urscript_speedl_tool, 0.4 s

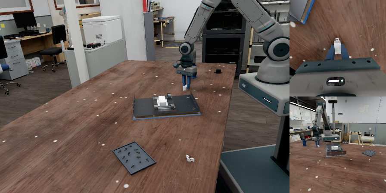R 210 476 1204, -1 100 0, -70 0 71, 19. Base. Camera 497, -3 40 92, 100 7 0

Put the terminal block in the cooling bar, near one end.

speedl(in_tool([-0.001, -0.001, -0.042, 0.00, 0.00, 0.00]), a=5)
rq_move(224)
set_base([0.000, 0.000, 0.000])
